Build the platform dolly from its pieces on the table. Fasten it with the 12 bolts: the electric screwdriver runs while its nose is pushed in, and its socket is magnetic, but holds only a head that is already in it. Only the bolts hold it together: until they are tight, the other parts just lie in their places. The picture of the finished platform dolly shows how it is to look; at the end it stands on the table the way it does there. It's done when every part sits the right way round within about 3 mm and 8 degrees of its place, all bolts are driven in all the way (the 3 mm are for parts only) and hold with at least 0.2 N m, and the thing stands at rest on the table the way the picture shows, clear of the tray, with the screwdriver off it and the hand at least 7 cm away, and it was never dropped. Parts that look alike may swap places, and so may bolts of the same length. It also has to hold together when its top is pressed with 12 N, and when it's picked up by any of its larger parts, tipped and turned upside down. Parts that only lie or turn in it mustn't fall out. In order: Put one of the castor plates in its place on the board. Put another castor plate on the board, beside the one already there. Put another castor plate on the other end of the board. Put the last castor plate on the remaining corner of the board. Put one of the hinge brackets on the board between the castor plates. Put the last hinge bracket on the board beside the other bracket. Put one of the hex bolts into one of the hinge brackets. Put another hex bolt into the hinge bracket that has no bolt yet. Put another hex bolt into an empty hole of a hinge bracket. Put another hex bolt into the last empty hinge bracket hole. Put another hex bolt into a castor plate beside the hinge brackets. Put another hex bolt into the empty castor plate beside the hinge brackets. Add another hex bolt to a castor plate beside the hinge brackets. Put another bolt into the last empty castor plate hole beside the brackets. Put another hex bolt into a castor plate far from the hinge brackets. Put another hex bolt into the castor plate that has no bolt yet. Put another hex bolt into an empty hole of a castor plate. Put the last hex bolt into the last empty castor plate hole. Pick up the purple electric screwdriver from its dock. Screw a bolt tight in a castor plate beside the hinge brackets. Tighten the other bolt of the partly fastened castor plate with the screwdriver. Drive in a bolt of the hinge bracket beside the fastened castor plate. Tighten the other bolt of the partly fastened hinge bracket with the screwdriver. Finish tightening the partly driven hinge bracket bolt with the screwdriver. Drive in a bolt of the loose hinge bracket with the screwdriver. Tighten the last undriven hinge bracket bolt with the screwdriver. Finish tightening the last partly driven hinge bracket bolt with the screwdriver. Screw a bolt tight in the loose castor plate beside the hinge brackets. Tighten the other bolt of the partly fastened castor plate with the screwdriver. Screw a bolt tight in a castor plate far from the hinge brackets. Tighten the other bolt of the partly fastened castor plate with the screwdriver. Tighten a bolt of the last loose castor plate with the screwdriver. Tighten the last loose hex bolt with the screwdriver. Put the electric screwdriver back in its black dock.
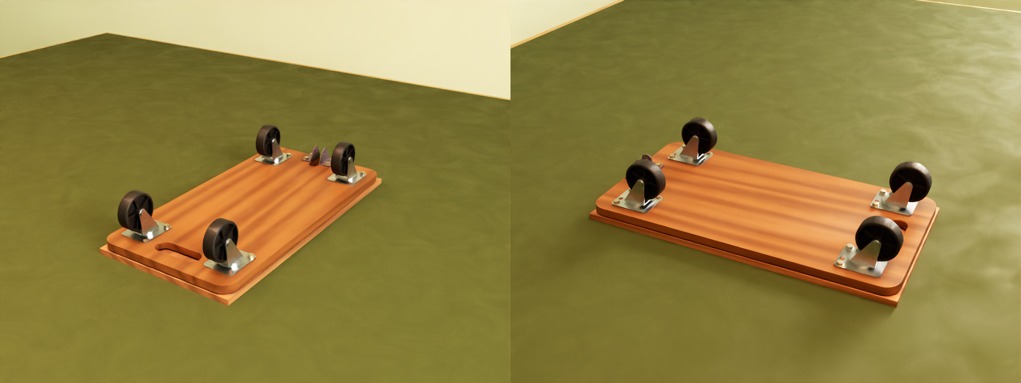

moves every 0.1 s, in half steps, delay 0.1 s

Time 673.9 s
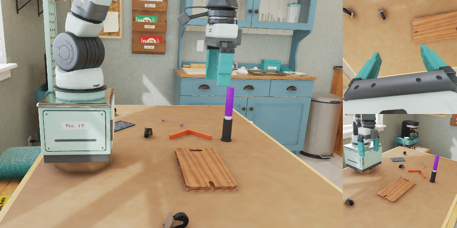C516 R529536433500600500486500599094e466442471

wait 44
R498512487502512499500
R498528468504528500460
R497548444507548501460
R497562430509562500460
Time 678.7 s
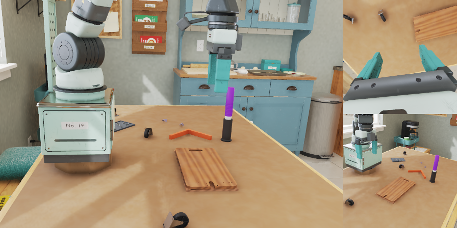C516 R529543425500600504512496599067e470445467

R492570424510568502460
R489574421510570502472
R486570425510568502500
R483568424510568502500
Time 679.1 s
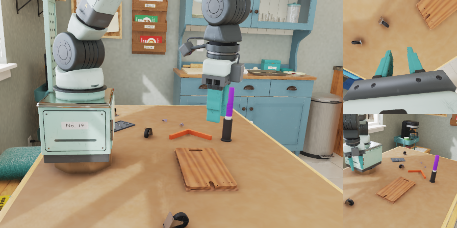C516 R527556411501599510554490584032e478455455

R481568423511568504500
R475570421511570504500
R472570423511568504500
R470572424512566506500
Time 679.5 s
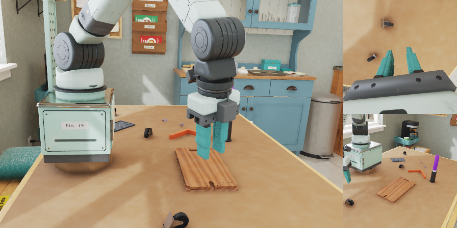C516 R521573392506598518591487540032e483468441

R469568426512564506500
R464568426512566506500
R460568426512566507500
R459570429514564506500
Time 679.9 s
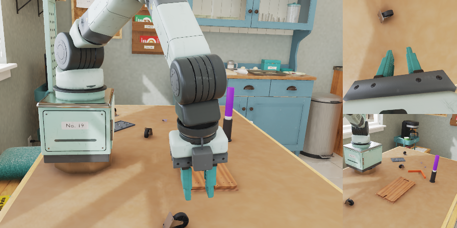C516 R515585379510597522600490499032e483483428

R457570430514564506500
R458566431512562507500
R462556439512554506500
R468540451509542505500
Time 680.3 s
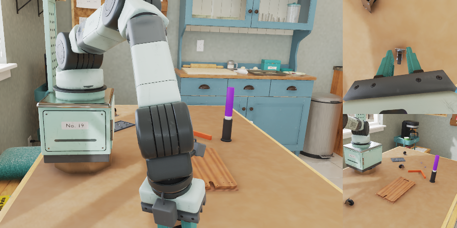C516 R505600363516595527588499452032e478501416

R478524468506526504500
hold
hold
hold
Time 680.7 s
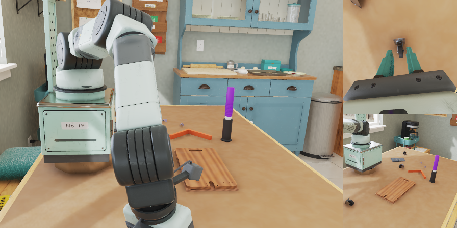C516 R503602360517595527584501445032e475507413

hold
hold
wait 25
R499506498500502500500
R496516497500506500500
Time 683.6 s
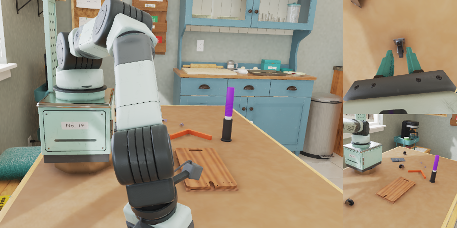C516 R503603360517595527583501445032e475507413

R494528496500508500500
R496536495500506500500
R498536496500504500500
R499534498
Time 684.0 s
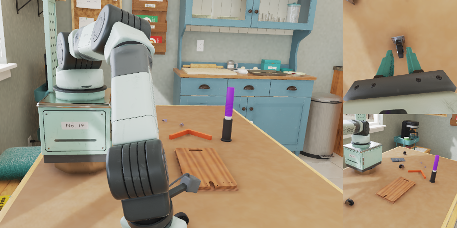C516 R502610359518595527581501441032e475512412

R499526498
R500520500
R502510499
hold
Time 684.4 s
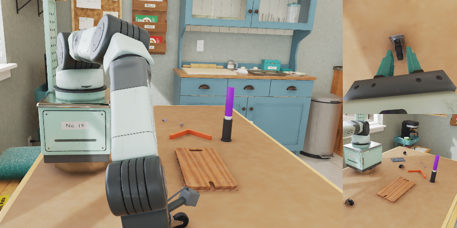C516 R502614359518595526581501441032e474515411

hold
R500498500500500500468
hold
R500500500
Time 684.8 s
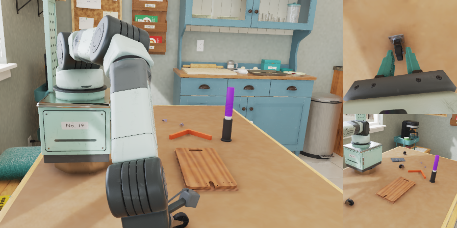C516 R502614359518595526581501441015e474515411

hold
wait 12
R501488502
R506470504499496498500
R522452518497480493500
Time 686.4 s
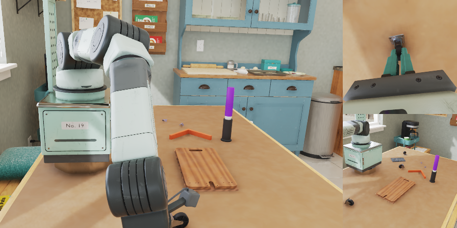C516 R502612360519595526581500441011e475513412

R538444537497460488500
R552448553498440481500
R560456564497428475500
R565466571496424473500
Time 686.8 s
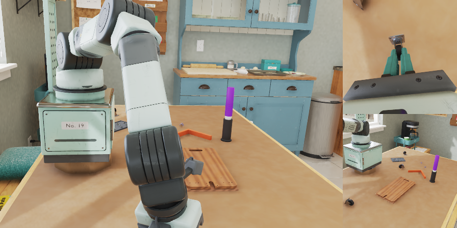C516 R511601368520593530595489472011e478502416

R569470573495420471500
R562476574495420471500
R558480579496420469500
R553482583495420467500
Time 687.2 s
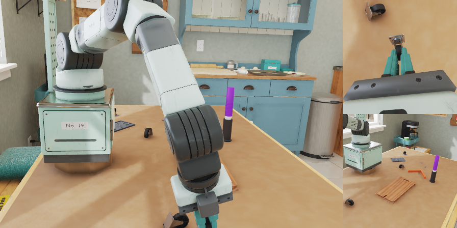C516 R525595384519590538591469529011e481495421

R551484587497422466500
R551486587497422466500
R546492587498422463500
R541494585498424463500
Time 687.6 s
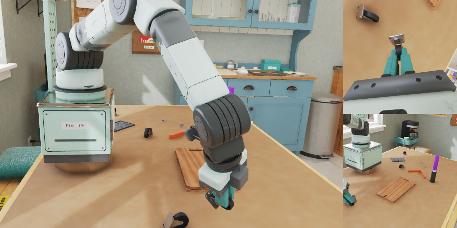C516 R535593402517587547550452572011e483492424

R539496586500426462500
R533496591501424462500
R525498593501424460500
R521498590502426459500
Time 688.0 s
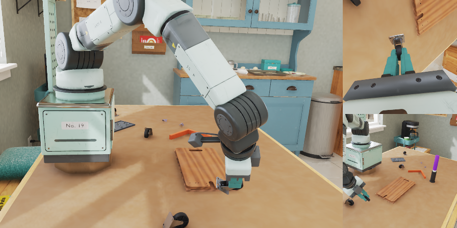C516 R543592424511582556482447583011e485491426

R521500590504428458500
R520502592506426457500
R517504590505428455500
R512506590507428454500
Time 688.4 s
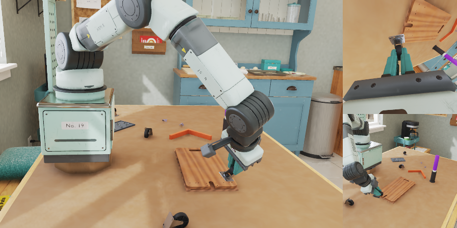C516 R547592440505578562434456561011e487493426

R506508590509428454500
R501514590511430453500
R499524585511434455500
R497530568509446463500
